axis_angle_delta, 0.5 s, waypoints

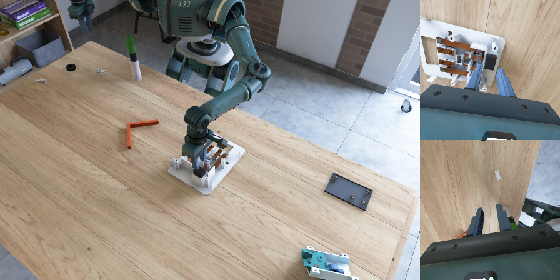R 329 -311 266, -1 1 -100, -97 -26 0, 28. L 545 433 120, 0 0 -100, 100 -1 0, 31. Base. Camera 1104 867 1027, -55 -38 -75, -57 82 0

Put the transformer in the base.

right position: 0.7 -9.3 -9.4; rotation: 0.56 -0.29 -0.77 31.2; gripper: 6.0
left position: -10.9 -6.3 7.5; rotation: -0.05 -0.01 -1.00 9.9
base: 0.0 0.0 0.0
